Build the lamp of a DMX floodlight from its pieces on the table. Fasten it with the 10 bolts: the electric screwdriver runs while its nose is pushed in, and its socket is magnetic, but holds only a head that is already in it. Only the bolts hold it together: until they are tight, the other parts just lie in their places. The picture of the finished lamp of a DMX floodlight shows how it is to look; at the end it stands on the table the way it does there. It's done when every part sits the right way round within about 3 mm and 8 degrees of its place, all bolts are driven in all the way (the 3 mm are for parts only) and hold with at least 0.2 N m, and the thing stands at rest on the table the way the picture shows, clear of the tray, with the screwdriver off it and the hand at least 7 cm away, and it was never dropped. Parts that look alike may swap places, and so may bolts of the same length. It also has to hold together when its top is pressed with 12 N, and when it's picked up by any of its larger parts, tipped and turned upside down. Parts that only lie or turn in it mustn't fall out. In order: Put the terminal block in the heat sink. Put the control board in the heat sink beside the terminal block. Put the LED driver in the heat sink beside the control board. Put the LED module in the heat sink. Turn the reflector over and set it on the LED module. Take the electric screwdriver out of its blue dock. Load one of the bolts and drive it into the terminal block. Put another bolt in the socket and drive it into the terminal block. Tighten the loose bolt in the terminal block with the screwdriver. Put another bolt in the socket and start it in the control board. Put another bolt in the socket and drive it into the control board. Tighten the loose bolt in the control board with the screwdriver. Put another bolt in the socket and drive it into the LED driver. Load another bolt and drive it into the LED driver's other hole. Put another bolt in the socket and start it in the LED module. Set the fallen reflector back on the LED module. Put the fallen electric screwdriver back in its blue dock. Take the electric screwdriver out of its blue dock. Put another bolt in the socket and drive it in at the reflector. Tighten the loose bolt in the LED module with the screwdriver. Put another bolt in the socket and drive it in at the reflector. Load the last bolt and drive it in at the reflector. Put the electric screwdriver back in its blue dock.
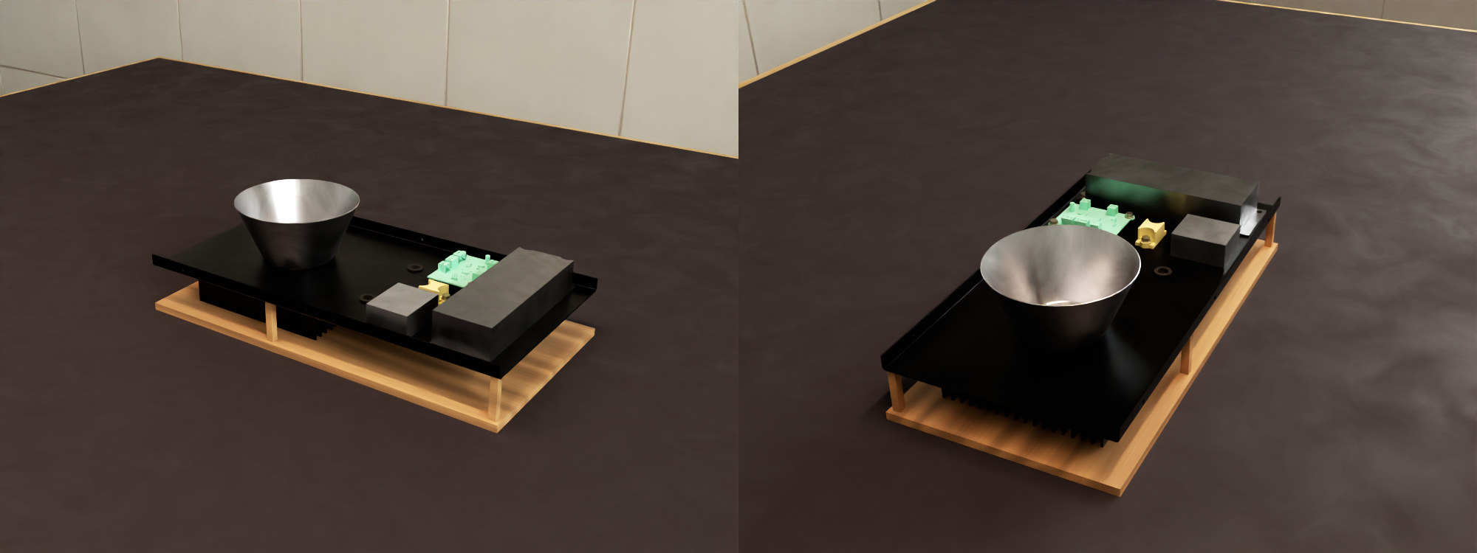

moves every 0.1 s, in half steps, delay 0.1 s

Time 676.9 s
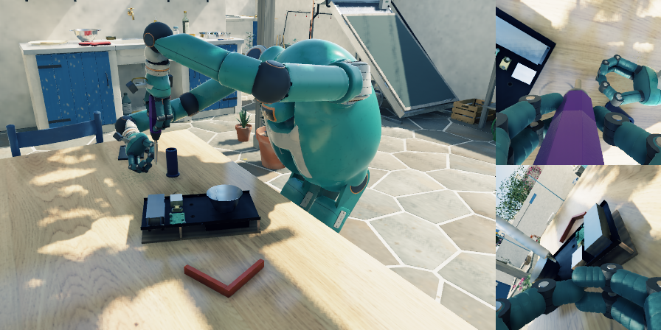C523 R424619529551525418435574483000t500495628i512504629m488504630e442600634 L439581511486597518438477575023t500519645i512479646m488481646e512544473

R476498558491482551500t500494501i500506501 L596510460487500491500
R481500552487478556500m500504500 L599512457487500491500
R482502550487476556500 L599510457486500493500
R483504551489474557500 L599510457486500493500
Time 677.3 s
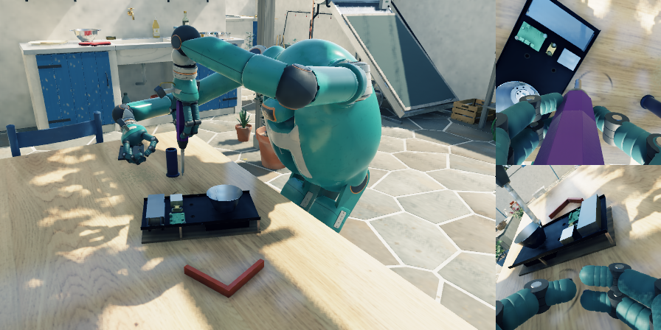C523 R419619542550538422416543468003t500489629i512510630m488509630e440596642 L459584502490599508437487577023t500519645i512479646m488481646e525544462

R484504550489472557500 L599510457485500490500
R485504548488468554500 L594518459485500490500
R484504547489466553500 L586528463487500491500
R483504548489466553500 L559542476492500495500
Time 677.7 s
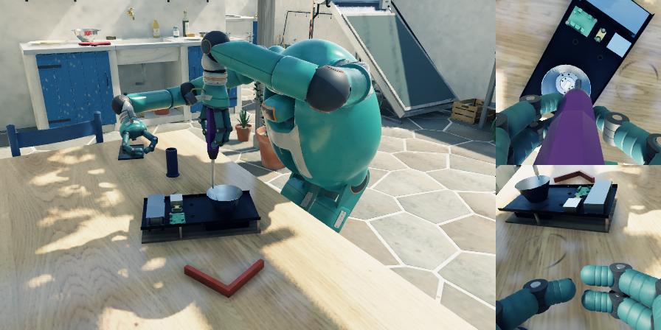C523 R415620552547551428415504447004t500489629i512510630m488510630e440592647 L480587493496600497437499577022t500519645i512479646m488481646e541544453

R483504548491464551500e495476523 L525552490
R483504548492462549500 L504546498
R483502548492460549500 L498532499
R483504548493458548500 L499514502
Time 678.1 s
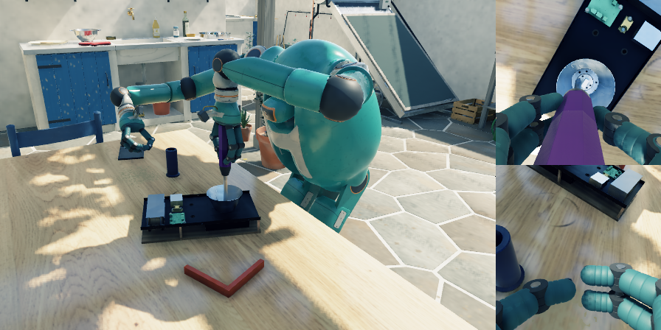C523 R411621563544563436438470428004t500489629i512510630m488510630e439588652 L485597491497600495437502577022t500519645i512479646m488481646e547547450

R485506548494456546500 L501504503
R483506548493454543500
R483508548494452542500
R484508547494452542500
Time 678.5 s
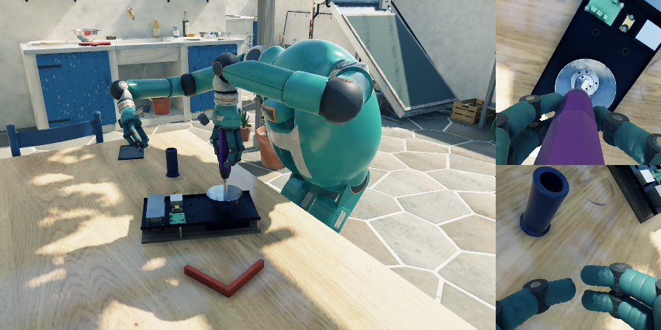C523 R408623573541574446477451416004t500489629i512510630m488510630e439585655 L486599491497600495437502577022t500519645i512479646m488481646e547549450

R487508546495450540500
R485510548496448538500 L500498500
R484510547498446537500
R485512545498446532500
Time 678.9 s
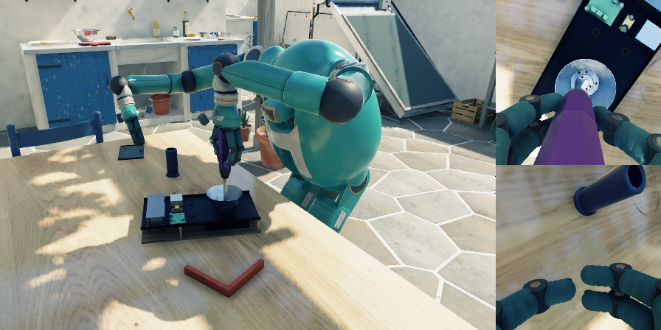C523 R404625584535583457524448418004t500489629i512510630m488510630e439582658 L486599491497600495437502577022t500519645i512479646m488481646e547549450

R485514545499446531500
R484516547499444531500
R485516545500442529500e500484512
R485516545501442527500
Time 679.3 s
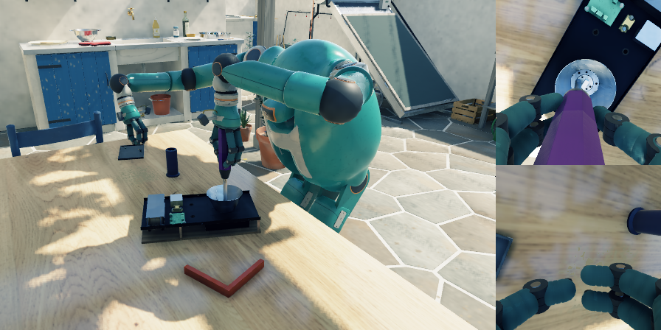C523 R400628594530590470565457438004t500489629i512510630m488510630e439580660 L485599491497600495437502577022t500519645i512479646m488481646e547549450

R485516545502442525500
R485520545503440521500
R485520545504438519500
R485518545505438518500
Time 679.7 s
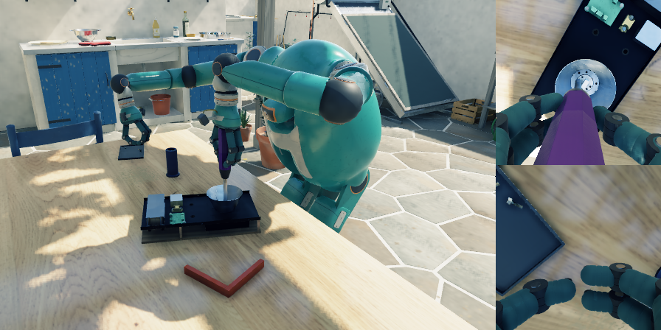C523 R397632604525595483592471473004t500489629i512510630m488510630e440578662 L486599491497600495437502577022t500519645i512479646m488481646e547549450

R487520546505438518500
R487522542506442513500
R487522539507444512500
R489524528505458508500
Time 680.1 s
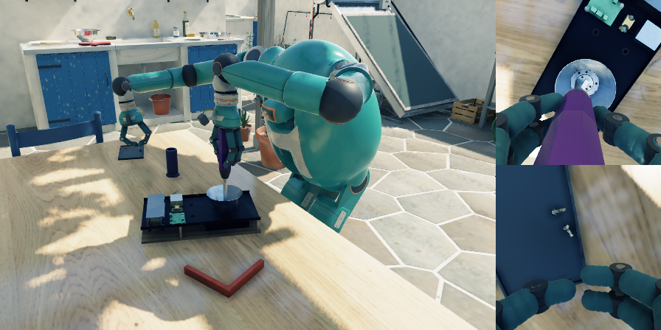C523 R394637613519598496597482515004t500489629i512510630m488510630e440577664 L486599491497600495437502577022t500519645i512479646m488481646e547549450

R494528517502476504500
R499522509502490501500
hold
hold
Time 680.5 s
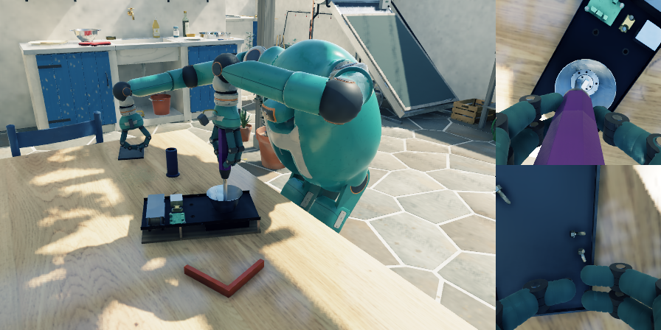C523 R392641617516599501594484530004t500489629i512510630m488510630e440578664 L485599491497600495437502577022t500519645i512479646m488481646e547549450

hold
hold
hold
hold
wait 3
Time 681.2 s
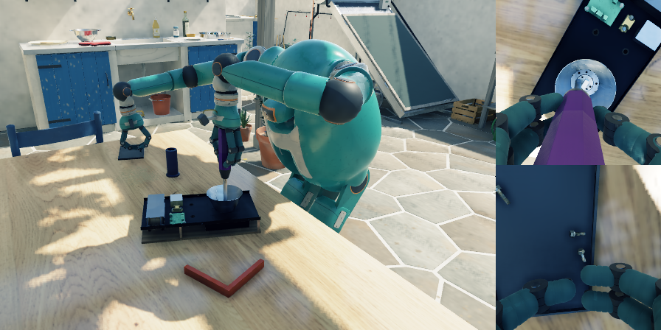C523 R392641617516599501594484530004t500489629i512510630m488510630e440578664 L485599491497600495437502577022t500519645i512479646m488481646e547549450

hold
hold
hold
hold
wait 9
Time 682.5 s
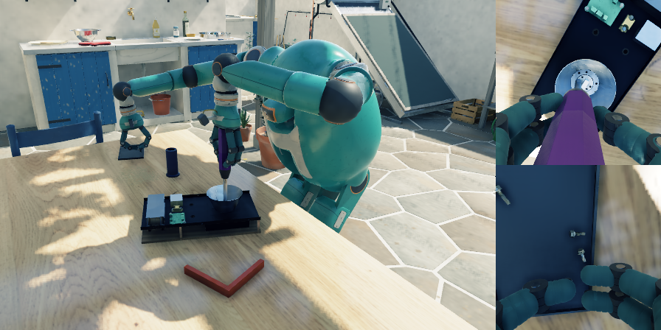C523 R392641617516599501594484530004t500489629i512510630m488510630e440578664 L485599491497600495437502577022t500519645i512479646m488481646e547549450

hold
hold
hold
hold
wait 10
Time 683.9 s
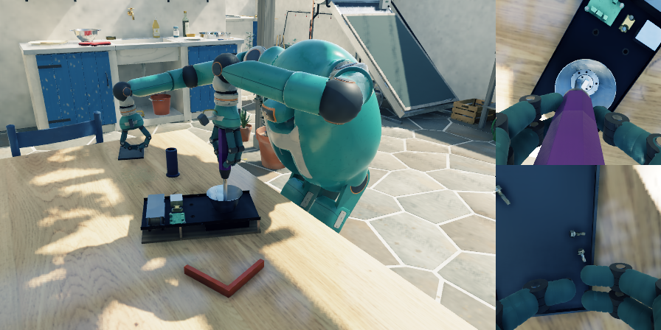C523 R392641617516599501594484530004t500489629i512510630m488510630e440578664 L485599491497600495437502577022t500519645i512479646m488481646e547549450

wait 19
Lt500484493
hold
hold
Li500516495
Lt500483493
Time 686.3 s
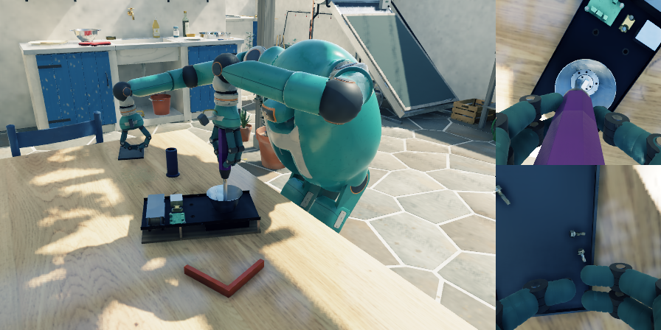C523 R392641617516599501594484530004t500489629i512510630m488510630e440578664 L485599491497600495437502577022t500519645i512479646m488481646e547549450

hold
hold
hold
Lt500484494i500515495
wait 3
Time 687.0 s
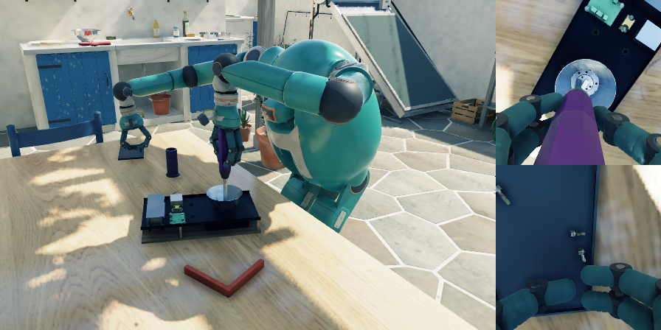C523 R392641617516599501594484530004t500489629i512510630m488510630e440578664 L485599491497600495437502577023t500519645i512479646m488481646e547549450

Lm500511497
hold
Lm500510497
Lt500485494
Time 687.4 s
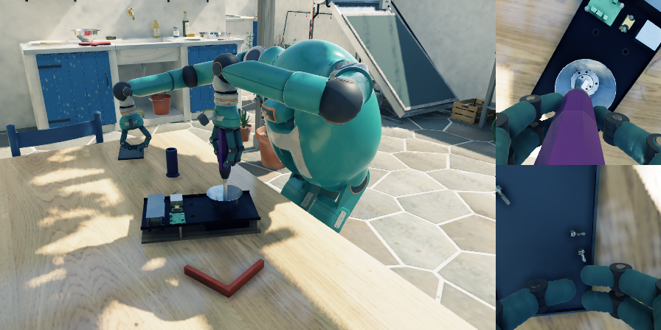C523 R392641617516599501594484530004t500489629i512510630m488510630e440578664 L485599491497600495437502577023t500519645i512479646m488481646e547549450

Li500514495
hold
hold
hold
hold
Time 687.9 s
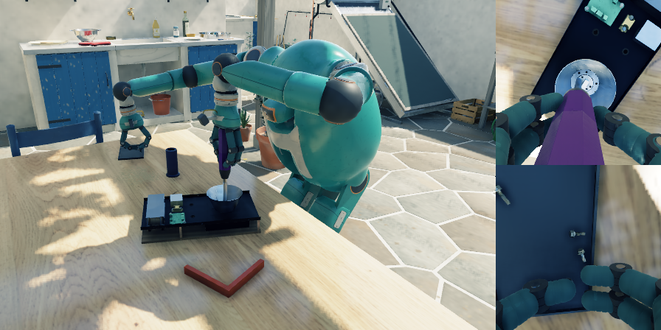C523 R392641617516599501594484530004t500489629i512510630m488510630e440578664 L485599491497600495437502577023t500519645i512479646m488481646e547549450

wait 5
L500502500t500486494
L500504500
L500504500
L499504502
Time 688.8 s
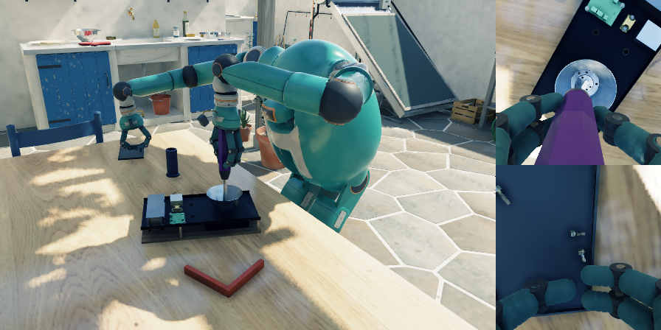C523 R392641617516599501594484530004t500489629i512510630m488510630e440578664 L485599491497600495437502577023t500519645i512479646m488481646e547549450

L501504503
L502504501
L501504498t500485494
L501506498
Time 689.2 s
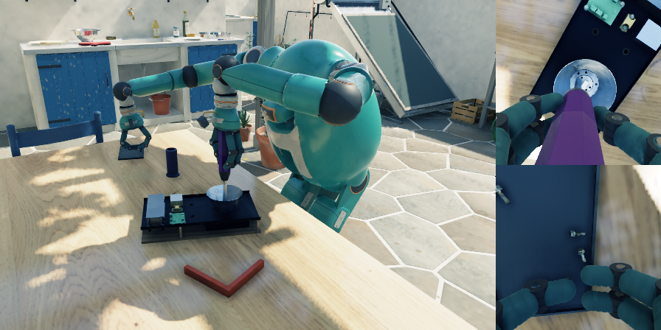C523 R392641617516599501594484530004t500489629i512510630m488510630e440578664 L485600492497600495437502577023t500519645i512479646m488481646e547550450

hold
L500504500
hold
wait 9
L501498498
